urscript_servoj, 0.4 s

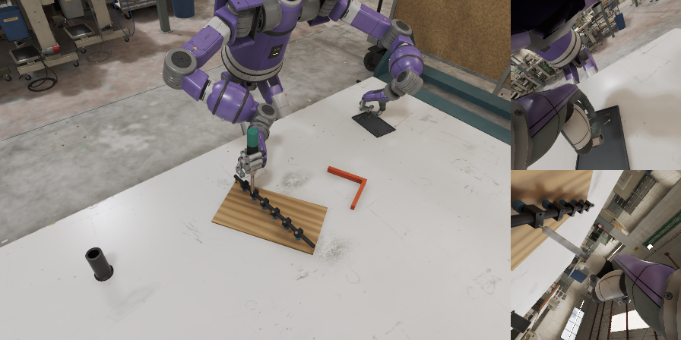R joints 102 68 -100 111 -15 -92 23, 536 -478 939, 13 -99 -3, 99 13 -2, 0, tips 35 64 103, 20 37 69, 5 36 68, -9 34 62. L joints 90 47 -73 91 103 -103 -118, 403 211 784, -3 -1 -100, 95 30 -3, 2, tips 18 -35 107, 18 -60 108, 7 -43 75, -10 -40 66. Torso joints 370. Base. Camera 1149 -800 1596, -61 39 -69, 53 85 1
servoj([1.7802, 1.1928, -1.7514, 1.9428, -0.2576, -1.5996, 0.4079]) # right
rq_move(255) # right
set_thumb([0.035, 0.064, 0.103]) # right
set_index([0.020, 0.037, 0.069]) # right
set_middle([0.005, 0.036, 0.068]) # right
set_ring([-0.009, 0.034, 0.062]) # right
servoj([1.5647, 0.8150, -1.2802, 1.5833, 1.7920, -1.7990, -2.0624]) # left
rq_move(251) # left
set_thumb([0.018, -0.035, 0.107]) # left
set_index([0.018, -0.060, 0.108]) # left
set_middle([0.007, -0.043, 0.075]) # left
set_ring([-0.010, -0.040, 0.066]) # left
set_torso([0.370])
set_base([0.000, 0.000, 0.0000])

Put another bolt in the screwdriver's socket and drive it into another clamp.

servoj([1.7762, 1.1951, -1.7501, 1.9416, -0.2561, -1.5953, 0.4143]) # right
set_thumb([0.034, 0.064, 0.102]) # right
set_index([0.021, 0.046, 0.058]) # right
set_middle([0.005, 0.043, 0.059]) # right
set_ring([-0.010, 0.044, 0.053]) # right
set_index([0.018, -0.059, 0.108]) # left
set_ring([-0.010, -0.040, 0.065]) # left
set_base([0.000, 0.000, -0.0001])
